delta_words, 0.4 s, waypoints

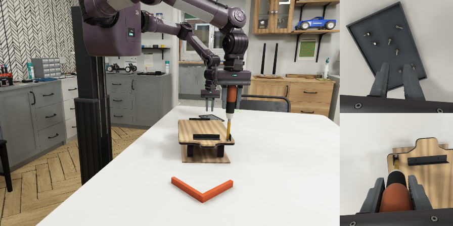R 212 183 831, -1 100 -1, -100 -1 1, 35. L 239 338 1421, 0 100 0, -99 0 13, 20. Base. Camera 395, 0 25 97, 100 -1 0

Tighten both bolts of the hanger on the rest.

R left 1 up 1 tipaway 0 close 34 L right 0 B500500500
